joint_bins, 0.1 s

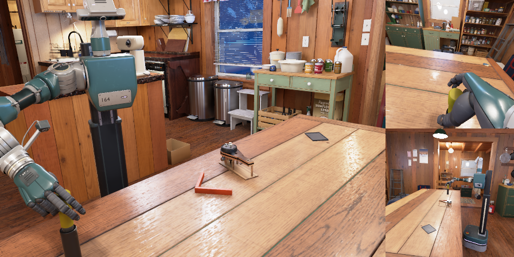R joints 64 54 -62 75 100 -46 8, 671 -231 167, 0 54 -84, 99 14 9, 73, tips 15 3 125, 24 91 126, 6 91 125, -10 41 66, -21 39 59. Torso joints 655. Base. Camera 1394 -251 558, -86 41 -30, 44 90 -4

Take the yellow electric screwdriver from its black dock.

127 128 127 128 128 130 127 195 128 128 128 128 128 128 128 128 128 128 128 128 128 128 128 128 128 128 128
